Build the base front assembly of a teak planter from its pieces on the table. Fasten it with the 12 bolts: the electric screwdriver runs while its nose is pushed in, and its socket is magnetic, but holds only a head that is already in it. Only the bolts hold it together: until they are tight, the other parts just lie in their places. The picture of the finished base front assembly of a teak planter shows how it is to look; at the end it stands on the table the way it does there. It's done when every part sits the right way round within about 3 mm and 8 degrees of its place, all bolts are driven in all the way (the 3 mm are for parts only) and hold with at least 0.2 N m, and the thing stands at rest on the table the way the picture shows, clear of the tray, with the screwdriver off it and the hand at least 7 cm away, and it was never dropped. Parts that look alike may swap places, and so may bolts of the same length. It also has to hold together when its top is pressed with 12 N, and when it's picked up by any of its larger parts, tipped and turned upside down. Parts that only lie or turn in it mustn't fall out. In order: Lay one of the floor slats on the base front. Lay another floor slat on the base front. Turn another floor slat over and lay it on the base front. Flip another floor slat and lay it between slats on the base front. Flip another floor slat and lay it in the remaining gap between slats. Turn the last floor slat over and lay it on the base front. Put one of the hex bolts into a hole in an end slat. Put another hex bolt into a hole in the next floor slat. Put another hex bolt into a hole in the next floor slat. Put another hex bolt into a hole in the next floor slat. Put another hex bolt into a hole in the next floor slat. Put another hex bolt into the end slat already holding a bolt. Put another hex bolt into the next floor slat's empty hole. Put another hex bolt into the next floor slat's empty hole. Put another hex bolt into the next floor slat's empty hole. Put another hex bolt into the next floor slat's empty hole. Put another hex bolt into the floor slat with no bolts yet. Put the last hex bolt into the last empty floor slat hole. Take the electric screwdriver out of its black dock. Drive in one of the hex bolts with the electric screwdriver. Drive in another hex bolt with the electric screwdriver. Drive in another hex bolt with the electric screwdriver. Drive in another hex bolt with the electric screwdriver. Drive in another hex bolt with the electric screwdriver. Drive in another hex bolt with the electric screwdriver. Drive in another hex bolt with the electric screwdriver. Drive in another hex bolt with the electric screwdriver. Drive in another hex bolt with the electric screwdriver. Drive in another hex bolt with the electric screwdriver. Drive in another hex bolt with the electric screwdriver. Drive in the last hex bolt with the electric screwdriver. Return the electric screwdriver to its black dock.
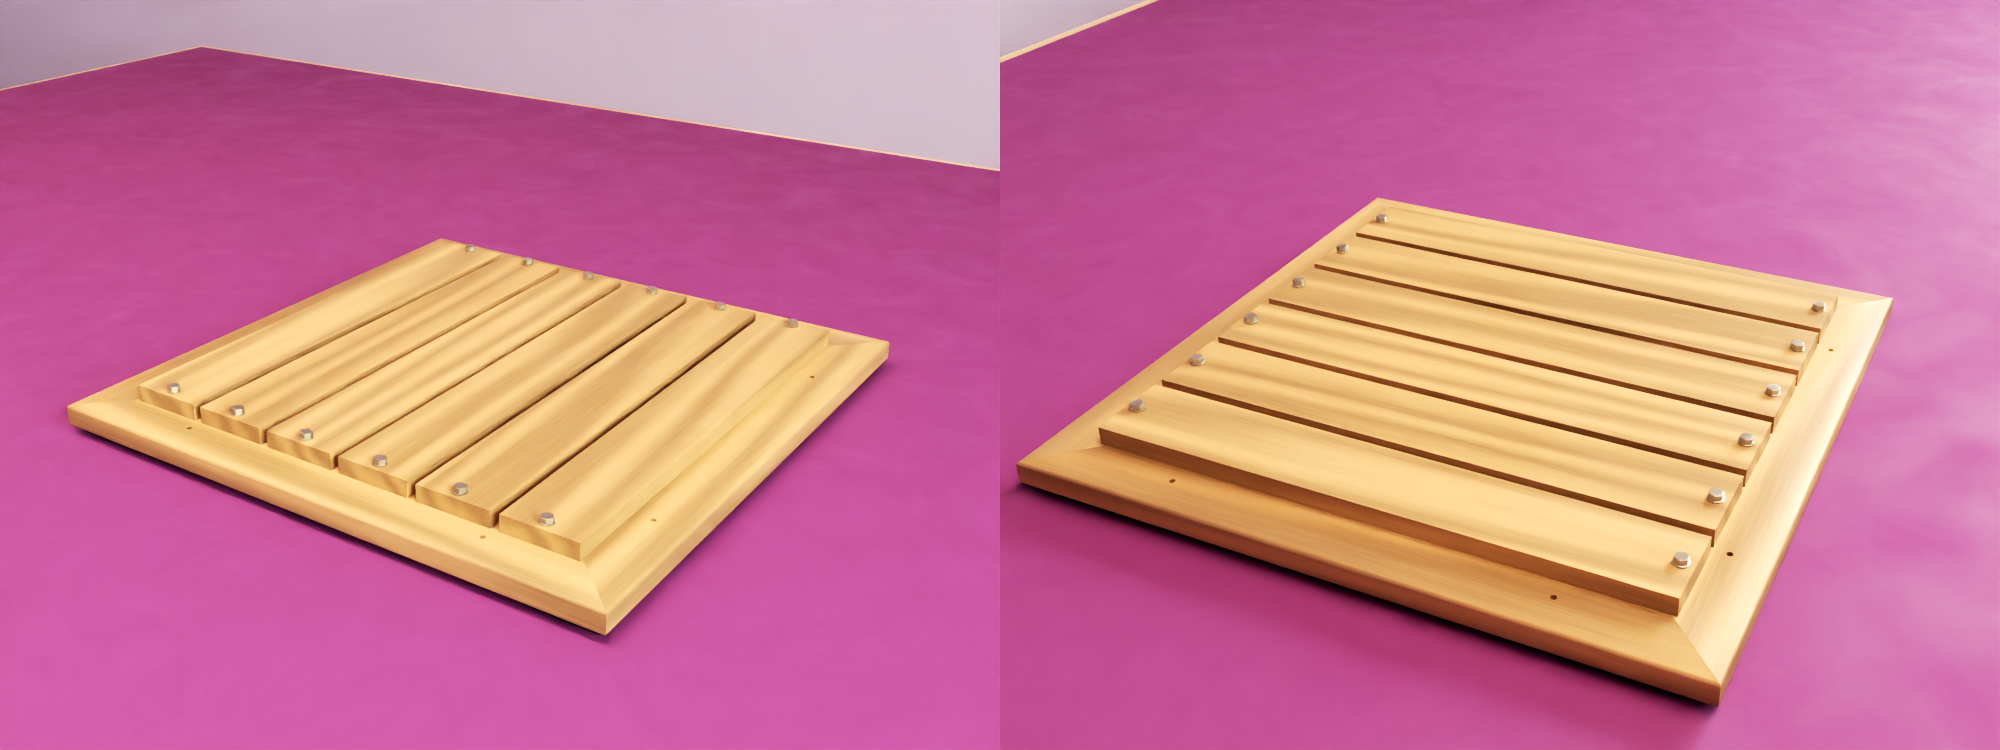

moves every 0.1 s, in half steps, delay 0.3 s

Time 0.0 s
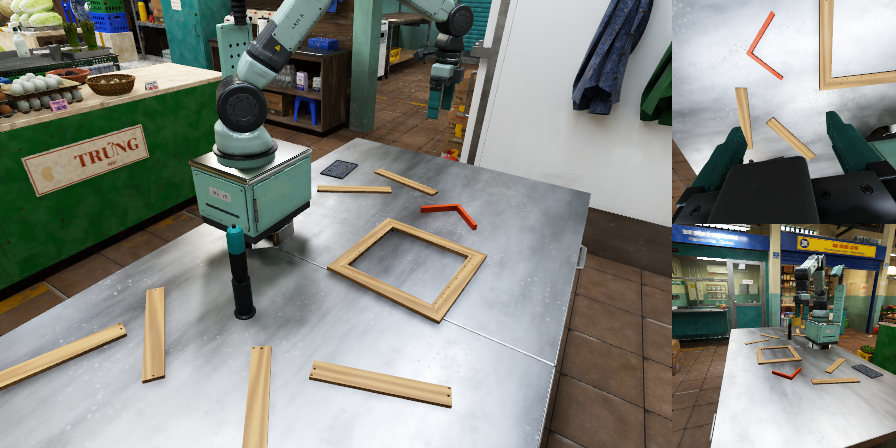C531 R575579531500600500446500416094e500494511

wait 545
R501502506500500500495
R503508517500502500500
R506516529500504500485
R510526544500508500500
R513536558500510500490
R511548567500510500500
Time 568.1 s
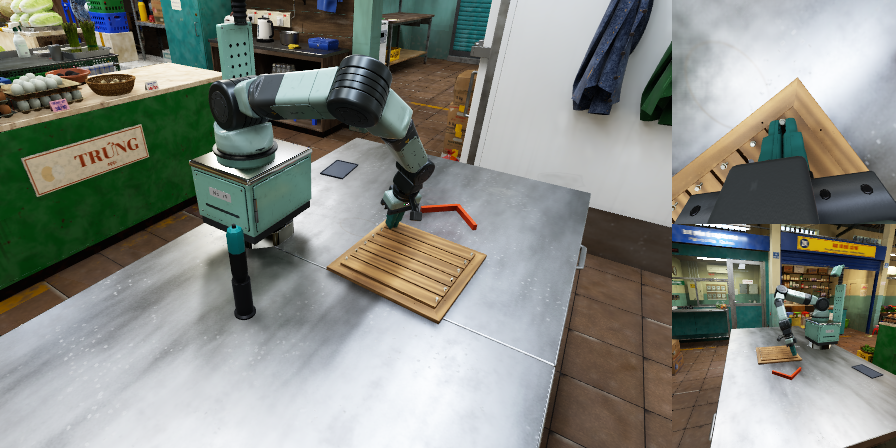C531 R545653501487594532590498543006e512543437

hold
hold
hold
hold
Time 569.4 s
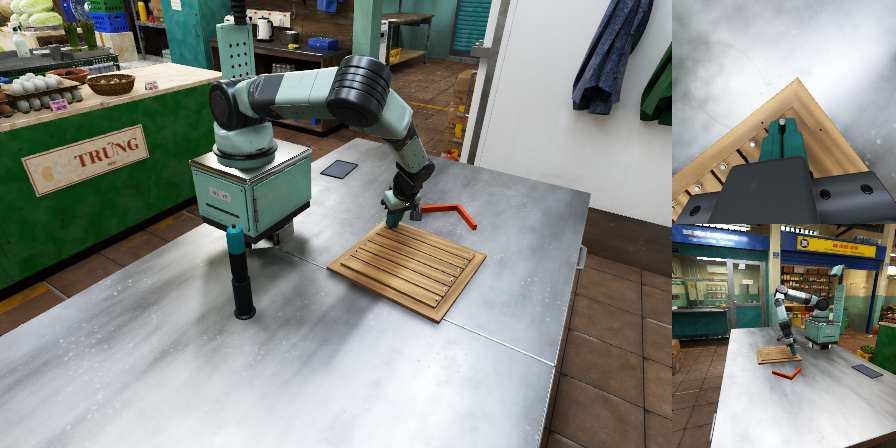C531 R545653501487594532590498543006e512543437

hold
hold
hold
hold
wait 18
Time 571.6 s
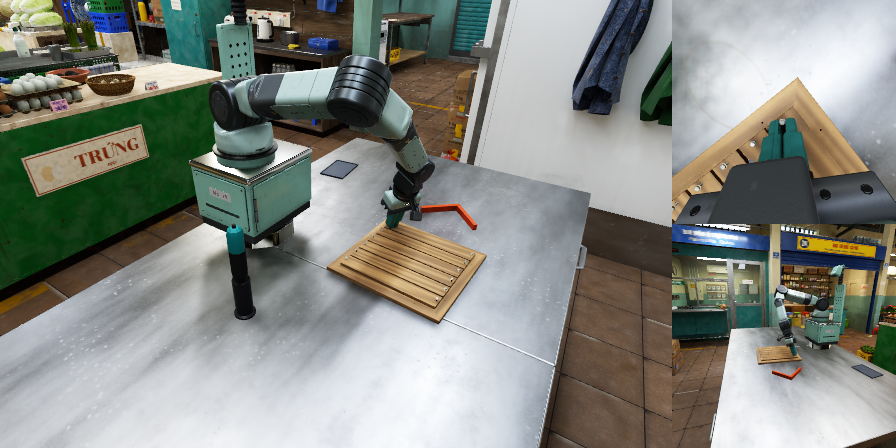C531 R545653501487594532590498543006e512543437

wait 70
R500502500
R499500502500500500515
R499500502500500500504
hold
R500496500
R502488501
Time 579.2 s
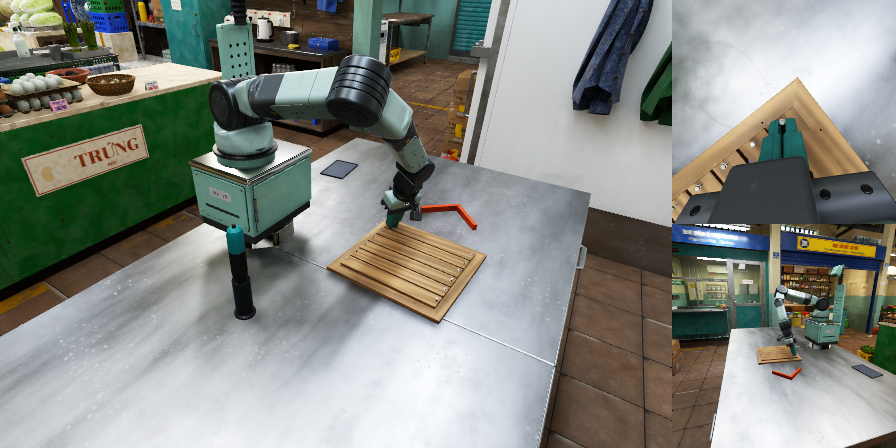C531 R545653501487594532590498543010e512543437

R500478500500502500500
R498466499500504500509
R488456489498510499500
R476446475496514499523
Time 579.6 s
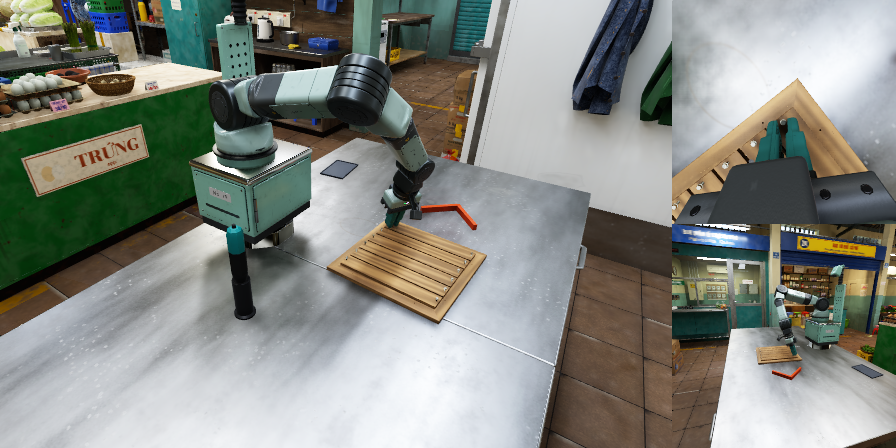C531 R545652501487594532590498543010e512542437

R458440463496516499500
R444434451494518498514
R438436446494520498500
R438440446494520501510
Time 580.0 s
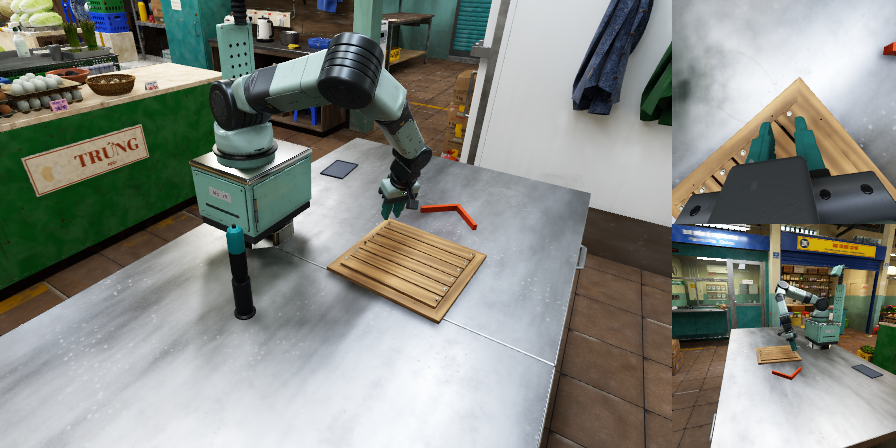C531 R542642499490594531593498537033e507533436

R437442448494520501500
R437444450494520501505e401436498
R439446447494520501500
R438446439494522501500
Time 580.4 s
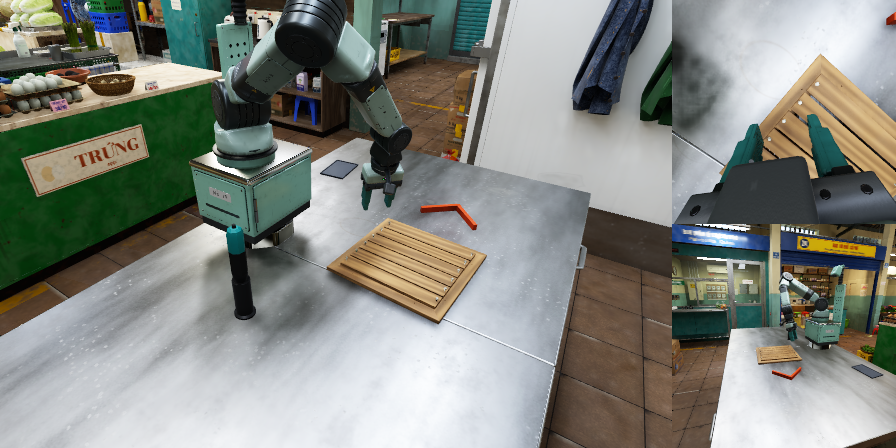C531 R531630488495596528597498524053e488514433

R439448437494522501500
R440450440494522501500
R438450442493522503500
R434452441493522503500
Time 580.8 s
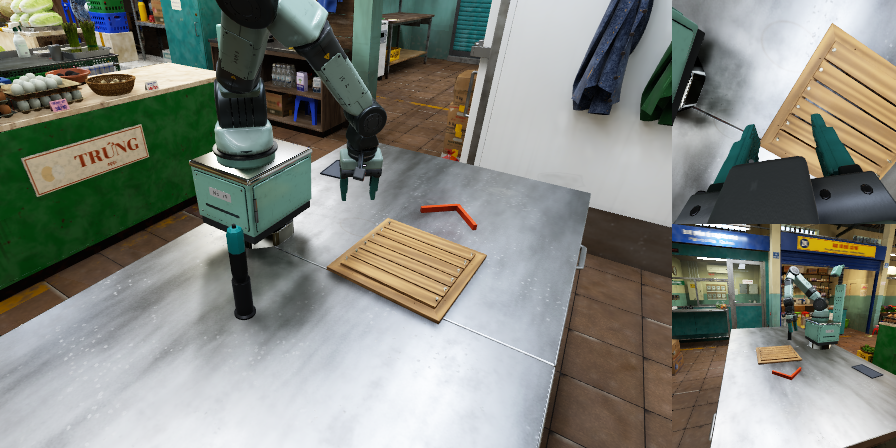C531 R515616475500597524600498506062e465500434

R431454439492522501500e394470550
R428456439493522503500
R425460437493524503500
R423466436493526503500
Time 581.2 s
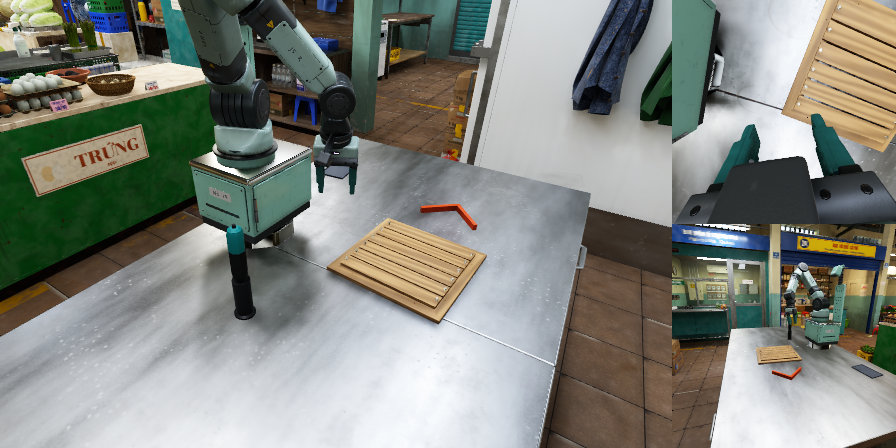C531 R501605461503598519599499489062e441491443

R424474434492526504500
R426484435492524504500
R424492431492526504500
R423500428494526505500
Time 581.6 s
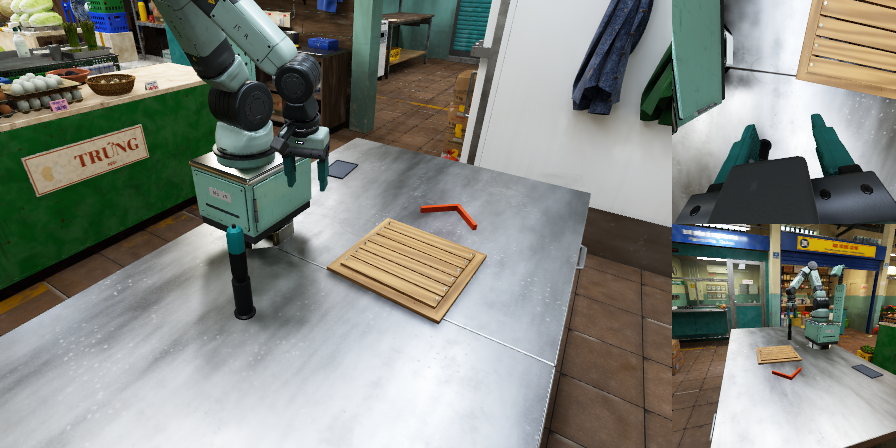C531 R485596448505599513596499471062e420487455

R427506431494524505500
R427512434494524505500
R436516442494524505500
R447518450494520505500
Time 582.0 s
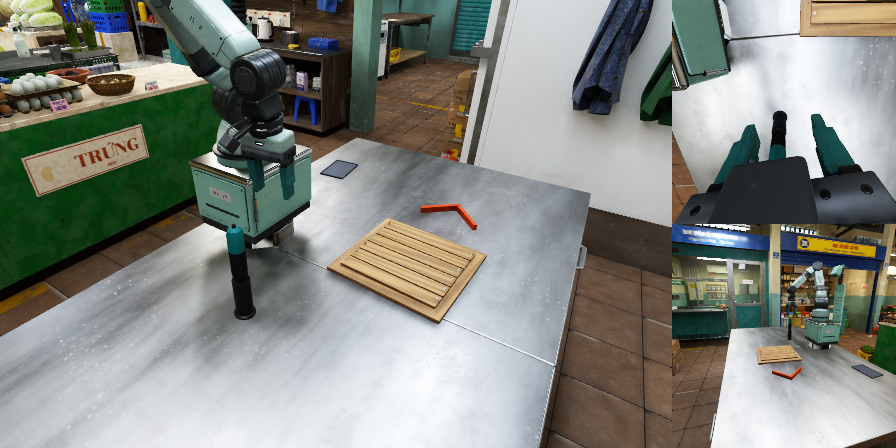C531 R469594433504600507589500453062e410487463

R464520465495516504500
R481524482496512502500
R493518493498506503500
R500506497499502502500
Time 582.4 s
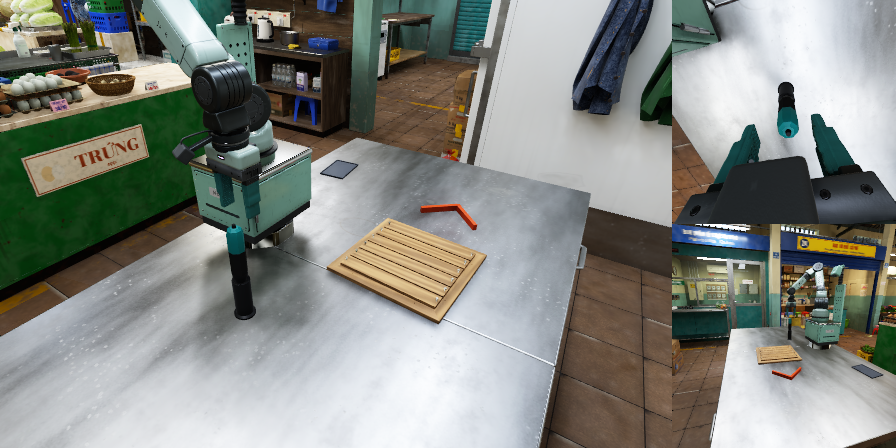C531 R455597420501600502579500439062e407488463

hold
R500500500
hold
hold
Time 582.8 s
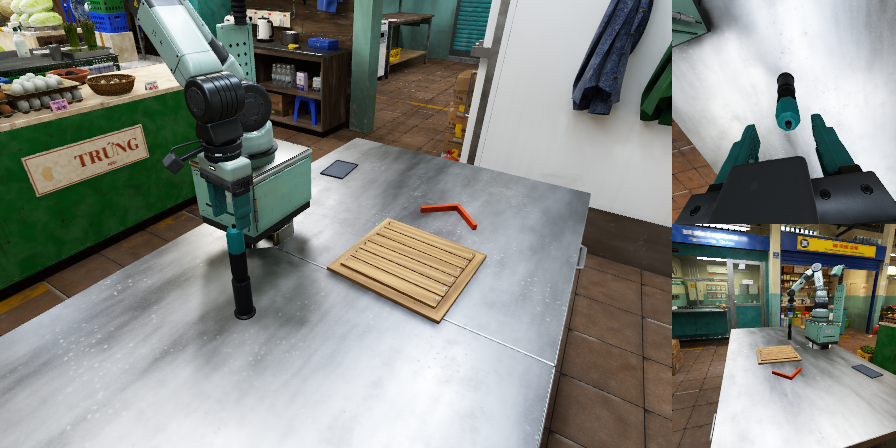C531 R452600418500600501576501435062e408489461

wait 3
R500504500500500500503
R500514500
R502526501500500500494
R503536500
R503544495500498500488
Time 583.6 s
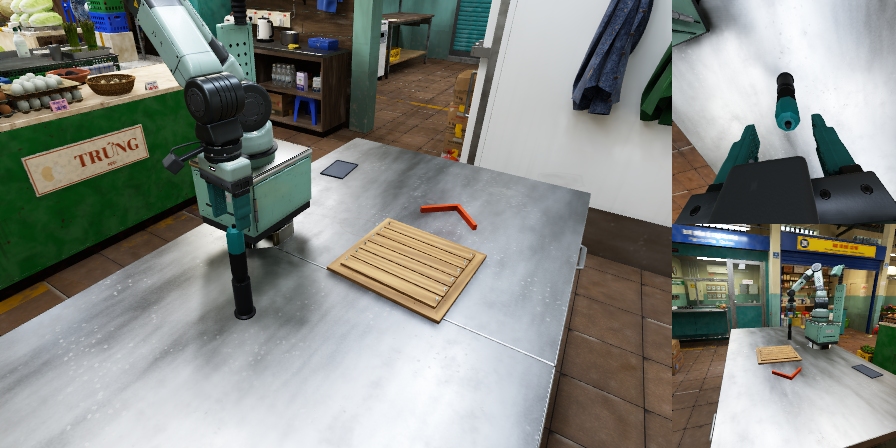C531 R452601418500600500576500435065e408489461

R503552495
R502556497
R503552500
R502542501500500500497
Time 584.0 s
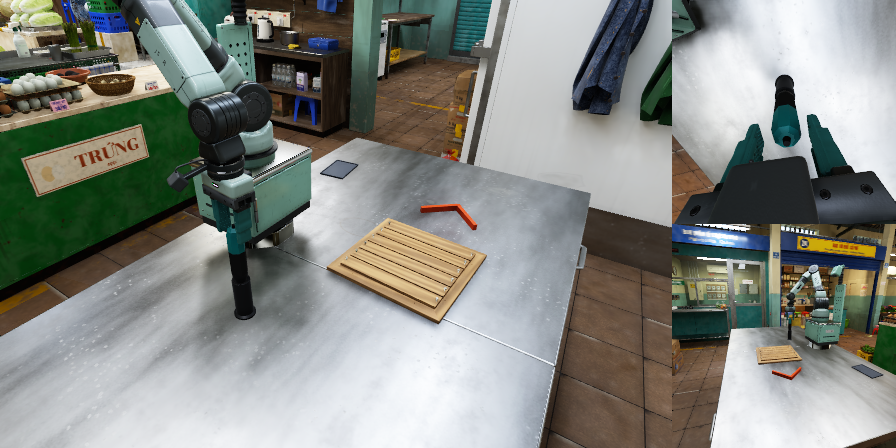C531 R453610417500600501576500435053e409492454

R500530500
R498518499
R498508499
hold
